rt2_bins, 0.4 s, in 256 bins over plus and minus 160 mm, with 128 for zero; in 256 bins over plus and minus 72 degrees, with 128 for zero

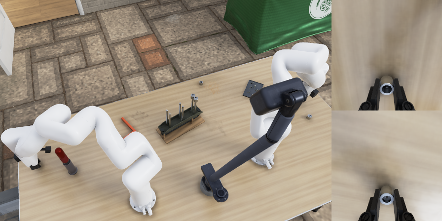R 277 -736 38, 0 0 -100, 22 -98 0, 23. L 423 793 37, 0 0 -100, -100 0 0, 23. Camera -383 346 1256, 57 -19 -80, -35 -94 -2

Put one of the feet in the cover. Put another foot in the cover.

0 128 128 132 128 128 128 255 128 128 128 128 128 128 252
